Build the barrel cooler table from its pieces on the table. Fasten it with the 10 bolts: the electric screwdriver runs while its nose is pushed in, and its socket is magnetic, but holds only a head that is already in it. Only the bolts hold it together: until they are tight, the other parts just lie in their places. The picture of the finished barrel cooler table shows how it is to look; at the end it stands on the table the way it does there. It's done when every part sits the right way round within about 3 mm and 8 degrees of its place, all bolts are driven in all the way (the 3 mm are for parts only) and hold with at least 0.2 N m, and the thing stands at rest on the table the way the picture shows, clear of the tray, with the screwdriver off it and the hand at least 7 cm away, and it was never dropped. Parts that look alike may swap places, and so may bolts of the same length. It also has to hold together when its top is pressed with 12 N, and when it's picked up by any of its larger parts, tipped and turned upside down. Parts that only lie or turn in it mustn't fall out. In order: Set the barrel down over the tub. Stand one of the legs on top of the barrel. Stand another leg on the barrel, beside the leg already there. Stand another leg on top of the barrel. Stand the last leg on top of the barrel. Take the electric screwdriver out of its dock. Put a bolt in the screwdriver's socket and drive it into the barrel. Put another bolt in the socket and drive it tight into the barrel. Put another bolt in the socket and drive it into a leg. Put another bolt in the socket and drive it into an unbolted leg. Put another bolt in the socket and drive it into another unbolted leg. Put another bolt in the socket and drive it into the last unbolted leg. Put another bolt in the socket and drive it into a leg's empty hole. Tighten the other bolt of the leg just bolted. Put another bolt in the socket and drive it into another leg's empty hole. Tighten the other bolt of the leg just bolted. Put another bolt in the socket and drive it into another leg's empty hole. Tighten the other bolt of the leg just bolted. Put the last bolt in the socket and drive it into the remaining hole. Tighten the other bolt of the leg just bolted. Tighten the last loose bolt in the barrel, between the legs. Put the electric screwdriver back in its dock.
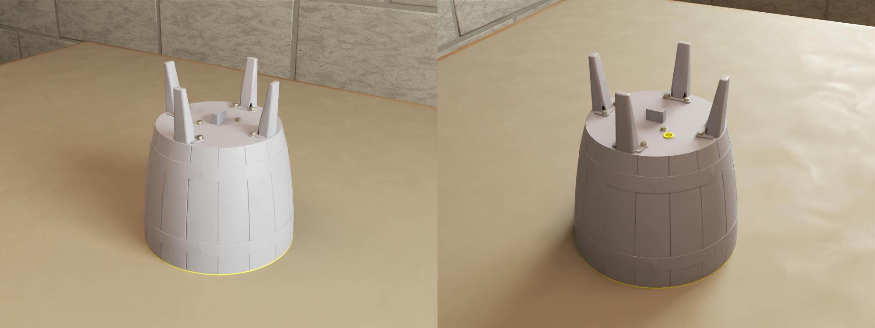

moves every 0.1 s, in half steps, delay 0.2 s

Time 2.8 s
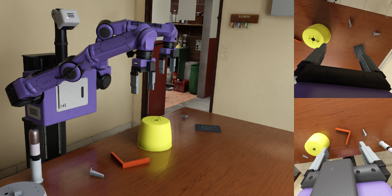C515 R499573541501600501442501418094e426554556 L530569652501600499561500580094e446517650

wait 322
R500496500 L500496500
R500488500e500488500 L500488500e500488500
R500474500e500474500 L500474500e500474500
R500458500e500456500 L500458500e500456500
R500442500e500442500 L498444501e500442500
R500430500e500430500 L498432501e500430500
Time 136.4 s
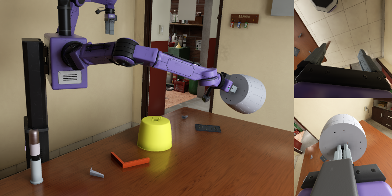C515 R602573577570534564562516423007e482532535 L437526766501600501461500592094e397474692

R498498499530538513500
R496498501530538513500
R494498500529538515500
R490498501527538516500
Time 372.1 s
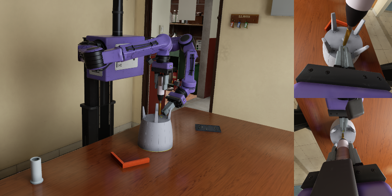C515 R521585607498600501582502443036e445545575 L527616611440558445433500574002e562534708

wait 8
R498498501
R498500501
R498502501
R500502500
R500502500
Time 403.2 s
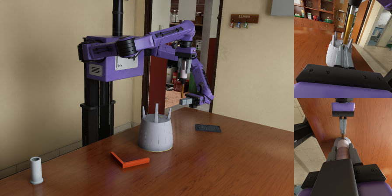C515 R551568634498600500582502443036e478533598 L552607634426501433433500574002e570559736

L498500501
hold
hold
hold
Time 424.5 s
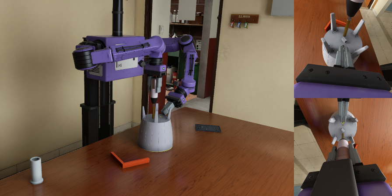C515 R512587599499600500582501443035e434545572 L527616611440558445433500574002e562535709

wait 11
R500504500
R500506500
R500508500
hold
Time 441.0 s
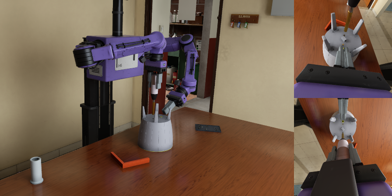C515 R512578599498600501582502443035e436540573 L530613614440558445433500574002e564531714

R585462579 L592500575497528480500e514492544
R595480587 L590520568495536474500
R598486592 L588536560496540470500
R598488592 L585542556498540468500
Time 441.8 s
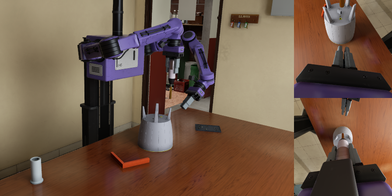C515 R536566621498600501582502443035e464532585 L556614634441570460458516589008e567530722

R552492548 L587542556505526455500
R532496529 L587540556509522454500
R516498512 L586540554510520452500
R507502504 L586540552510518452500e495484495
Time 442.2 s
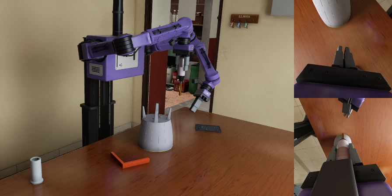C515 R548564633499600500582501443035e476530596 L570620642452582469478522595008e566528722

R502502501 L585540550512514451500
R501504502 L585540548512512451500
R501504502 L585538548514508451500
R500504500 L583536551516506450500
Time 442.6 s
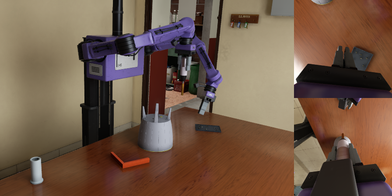C515 R551564634499600500582501443035e478530599 L584627650473594478494521598008e566526722

L581534549518504450500
L581532549518502450500
L578530546518500452500
L576528544518500452500e467498436
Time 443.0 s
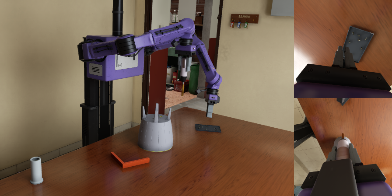C515 R551565634499600500582501443035e478531598 L597633658498599487502514599008e563523717

L563536537515500461500
L548552527511500470500
L529558515506498482500
L512558507
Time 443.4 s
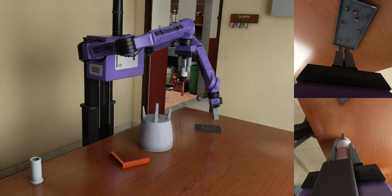C515 R551566634499600500582501443035e478531599 L608638665523597496505503600008e559522708

L502544501
L498528501
L498514501
L498508501
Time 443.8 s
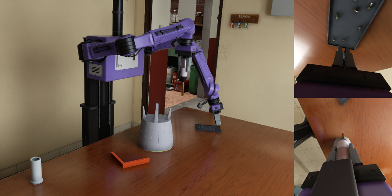C515 R551565634499600500582501443035e478531599 L612647667530595499505500600008e558529703

L498506499
L499506498
hold
L500502500
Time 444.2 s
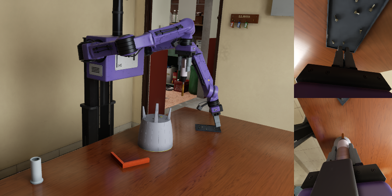C515 R551565634499600500582501443035e478531599 L612649667530595499504500600008e558531702

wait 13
L498500501
L498502499
L498504499502502499500
L498504501
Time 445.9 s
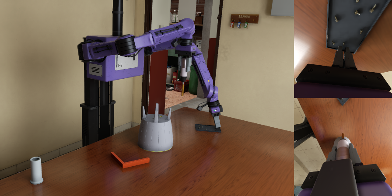C515 R551565634499600500582501443035e478531599 L612649667530595499504500600008e558532702

L498504501
L498506501
L498506501
L498506501
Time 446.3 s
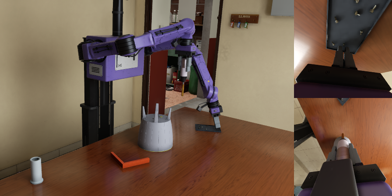C515 R551565634499600500582501443035e478531599 L612650667530595499505499600008e557532701

L498504501
L498504501
hold
L500504500
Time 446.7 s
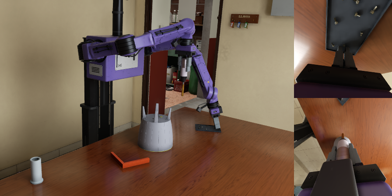C515 R551565634499600500582501443035e478531599 L611651667530595499505499600008e557533701

hold
hold
L500502500
hold
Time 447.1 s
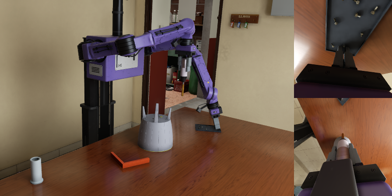C515 R551565634499600500582501443035e478531599 L611652667530595499505499600008e557533701

hold
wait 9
L500504500500500500497
hold
hold
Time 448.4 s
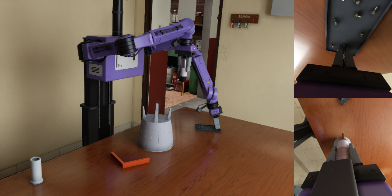C515 R551565634499600500582501443035e478531599 L611652667530595499505499600002e557534701

R500498500
hold
L500504500500500500496
hold
hold
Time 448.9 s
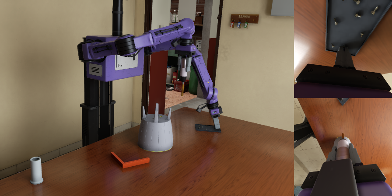C515 R551565634499600500582501443035e478531598 L611652667530595499505499600002e557534701

L500504500500500500509
hold
hold
hold
L500504500500500500509
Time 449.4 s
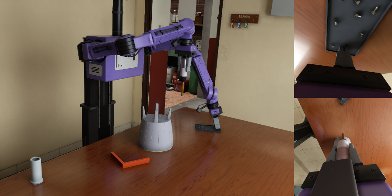C515 R551565634499600500582501443035e478531598 L612652667530595499505499600002e557534701

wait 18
L500500500
L498482501
L496460499499498502500
L484444494498490509500
L468442488497482519500
L454450481497474528500
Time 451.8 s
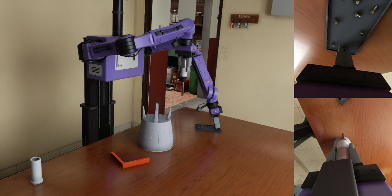C515 R551566634499600500582501443035e478531598 L611650666530595499505499600002e557532701

L446460477497470536500
L442466474496470540500
L439468472495470543500
L437468473493470543500
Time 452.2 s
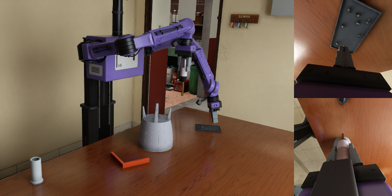C515 R551565634499600500582501443035e478531598 L606641664519598501494501600002e558526705

L435468473491472544500
L435468472491472544500
L434468470489474544500
L436468469487476545500
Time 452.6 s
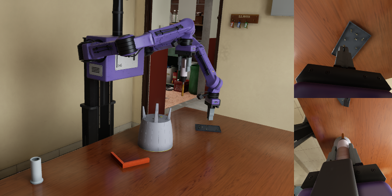C515 R551565634499600501582501443035e478531598 L597637660496600499477500597002e561526710

L439466471485476545500
L441464470482478544500
L441464470482478544500
L440464468481480544500e521524542
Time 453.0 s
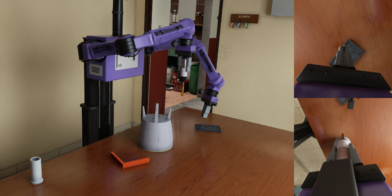C515 R551565634499600501582501443035e478531598 L586631655471595489462499593002e564527716

L440464468479480545500
L442464468476480543500
L444464469476480541500
L446462469473482540500
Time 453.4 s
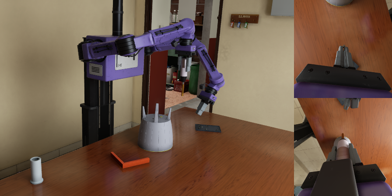C515 R551565634499600500582501443035e478531598 L578626651453585477454498589002e566530720

L446462469471482541500
L448460468469482541500
L451460469469482539500
L453460469468482537500
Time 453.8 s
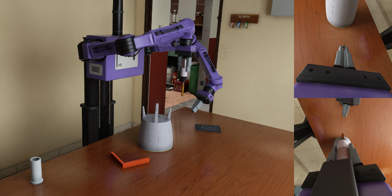C515 R551565634499600501582501443035e478531598 L568620646438566458444499583002e569535729

L453460469470484535500
L450460466473486530500
L448458460479490522500
L453462461487492514500
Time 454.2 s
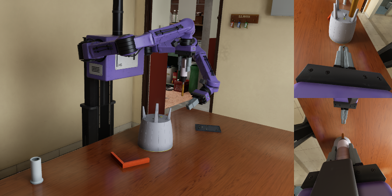C515 R551565634499600500582501443035e478531598 L562615642431547445437500578002e570540733

L458466465
L472476478
L484484488
L493488496
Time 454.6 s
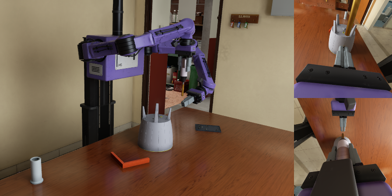C515 R551565634499600500582501443035e478531598 L553609635430535437433500574002e571541735

hold
L500494500
hold
hold
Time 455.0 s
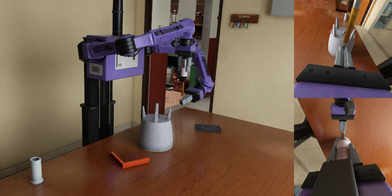C515 R551565634499600500582501443035e478531598 L552607634430534437433500574002e571540734

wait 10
R498498501
R491506498 L499498502
R487514497
R487516497
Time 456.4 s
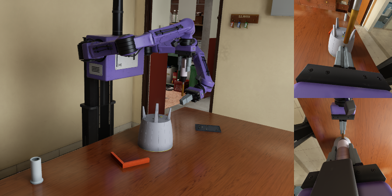C515 R551566634499600500582501443035e478531598 L552607634430534437433500574002e571540735

R491514498
R496510499 L500498500
R498506501
R500504500
